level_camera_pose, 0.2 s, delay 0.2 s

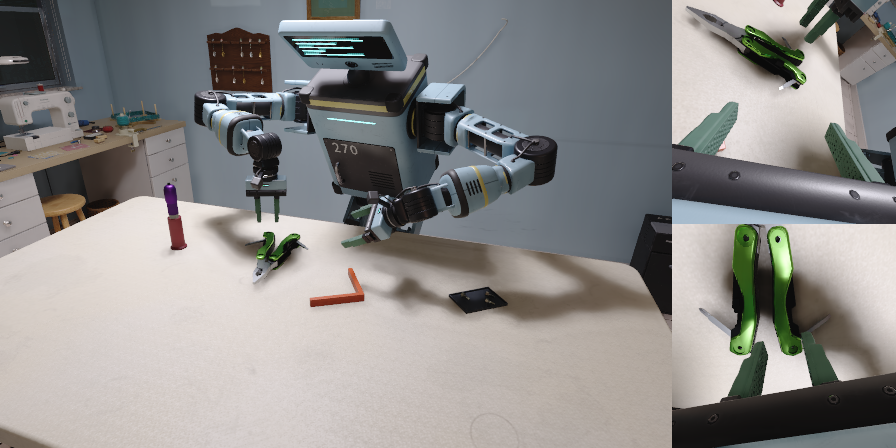R -196 496 1169, -2 100 0, -100 -2 -9, 38. L 42 479 1056, -75 49 45, 27 -40 88, 97. Base. Camera 601, 0 40 91, 100 0 0
R451624542498600500400498491038 L511620514425549545527460588097 B500500500

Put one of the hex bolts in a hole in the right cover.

R451624542498600500400498492038 L533620503442574535524474593088
